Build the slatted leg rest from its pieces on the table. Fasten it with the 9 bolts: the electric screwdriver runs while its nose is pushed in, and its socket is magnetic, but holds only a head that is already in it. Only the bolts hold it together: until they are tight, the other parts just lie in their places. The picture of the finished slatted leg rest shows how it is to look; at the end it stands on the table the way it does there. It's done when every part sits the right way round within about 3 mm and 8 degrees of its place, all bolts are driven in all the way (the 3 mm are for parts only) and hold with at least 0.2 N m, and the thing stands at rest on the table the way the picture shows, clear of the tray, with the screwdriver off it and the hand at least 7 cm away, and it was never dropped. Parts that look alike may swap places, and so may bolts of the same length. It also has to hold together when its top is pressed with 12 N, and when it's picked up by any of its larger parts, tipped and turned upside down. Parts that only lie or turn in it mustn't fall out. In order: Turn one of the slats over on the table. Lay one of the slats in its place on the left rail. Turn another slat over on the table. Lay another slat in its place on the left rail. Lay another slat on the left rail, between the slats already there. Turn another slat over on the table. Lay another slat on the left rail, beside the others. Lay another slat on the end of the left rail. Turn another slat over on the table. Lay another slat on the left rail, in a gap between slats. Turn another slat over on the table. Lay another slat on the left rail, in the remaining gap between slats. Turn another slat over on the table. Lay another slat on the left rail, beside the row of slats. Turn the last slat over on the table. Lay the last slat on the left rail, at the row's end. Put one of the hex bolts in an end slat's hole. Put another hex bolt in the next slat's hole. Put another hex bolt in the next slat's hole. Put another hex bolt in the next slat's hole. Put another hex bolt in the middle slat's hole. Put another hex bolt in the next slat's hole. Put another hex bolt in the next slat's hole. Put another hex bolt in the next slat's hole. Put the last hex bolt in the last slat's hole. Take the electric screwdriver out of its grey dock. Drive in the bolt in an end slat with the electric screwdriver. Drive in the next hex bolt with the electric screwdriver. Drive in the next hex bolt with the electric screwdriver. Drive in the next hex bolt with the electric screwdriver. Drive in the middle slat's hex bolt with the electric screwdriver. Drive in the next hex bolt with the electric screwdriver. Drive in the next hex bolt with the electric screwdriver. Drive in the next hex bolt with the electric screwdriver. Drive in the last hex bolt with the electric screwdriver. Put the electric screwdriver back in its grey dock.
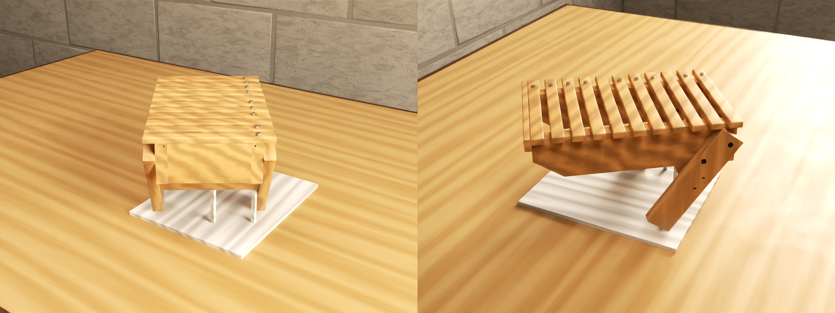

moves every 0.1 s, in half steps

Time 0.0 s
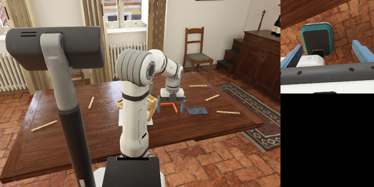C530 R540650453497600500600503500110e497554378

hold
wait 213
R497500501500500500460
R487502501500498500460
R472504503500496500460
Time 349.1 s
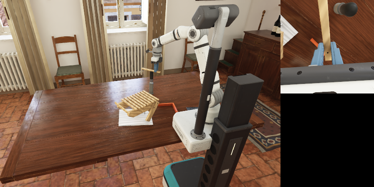C530 R532658603498600497545503589015e586564536

R462500470500462500500
R462502470500462500500
R460502470500462500500
R459500472500462500500
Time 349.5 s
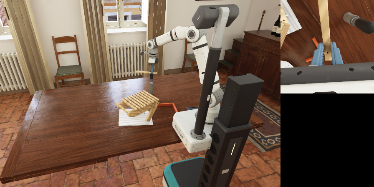C530 R523658597500600497518503598015e583565534

R457500474499462502500
R457500471499464502500
R458500469500464500500
R456500468500462500500
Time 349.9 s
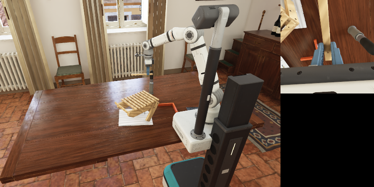C530 R514658590501600497490503599015e579565532

R456500468500462500500
R458500469500462500500
R461498469500462500500
R464498468499462502500
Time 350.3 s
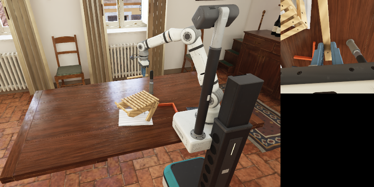C530 R506658584502600497463503593015e575567531

R464500468499464502500
R464500468500464500500
R464502468500462500500
R466504468500462500500
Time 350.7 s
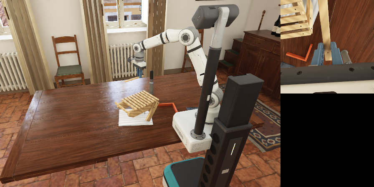C530 R498659577502600498439503579015e572568529

R469504467500462500500
R469502467502462501500
R467504463502462501500
R468506462500464500500
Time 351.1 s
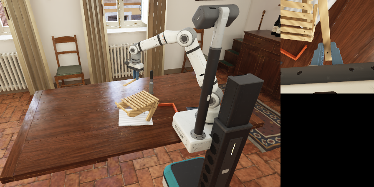C530 R492660569503600499419503559015e568569527

R470506463500464500500
R473504462500462500500
R475504462500462500500
R475506459503462499500
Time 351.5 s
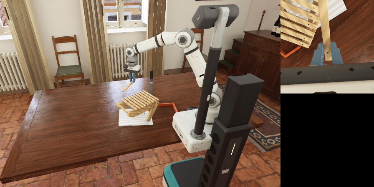C530 R486661561503600500406503534015e565570524

R475508459503462499500
R474508456500462500500
R475510454500464500500
R478510454502464501500
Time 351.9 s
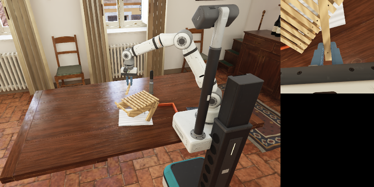C530 R481663552503600503400503507015e562570521

R480508450502462501500
R483508450502462501500
R485510451503462499500
R483510450503462499500
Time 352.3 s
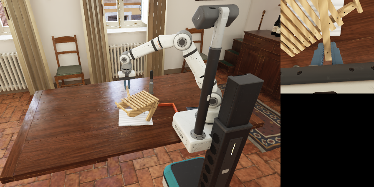C530 R477665541502600505402503479015e561570516

R482510452502464501500
R480510455502464501500
R479512457502462501500
R479514457502462501500
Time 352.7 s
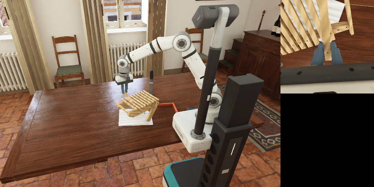C530 R473667532500600507412503453015e558571512

R481516456502466501500
R485520458499470502500
R490534472499480502500
R494540484500488500500
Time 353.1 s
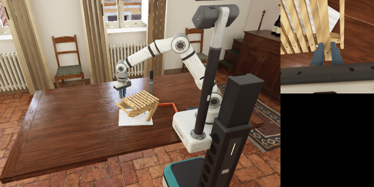C530 R470673525498600507422503438015e556573509

R497532493
R498516496
R500506500
hold
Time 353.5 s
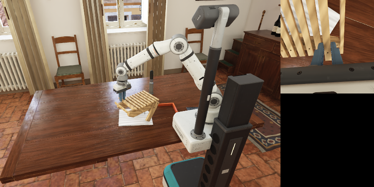C530 R470677524498600507423503436015e554574509

hold
R500500500
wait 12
R500504500
R501512498
R501518498
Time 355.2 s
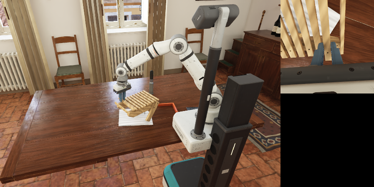C530 R470678524498600507423503437015e553574509

R501514498
R500508500
R500504500
hold
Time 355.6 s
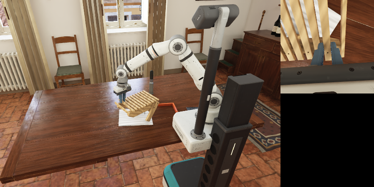C530 R470680524498600507423503437015e552575509

R500502500
hold
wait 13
R500500500502500501515
R500500500502500501505
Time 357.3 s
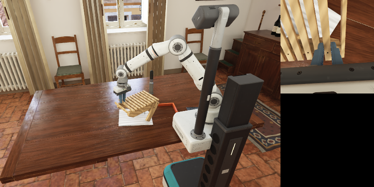C530 R470680524498600507423503437015e552575509

hold
hold
hold
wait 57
R500488500
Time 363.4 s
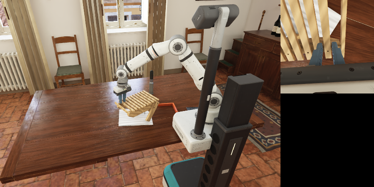C530 R470680524497600508423503437020e552575509

R502474501500500500530
R524464507500506500500
R555464515498516499500
R583470527497524501500
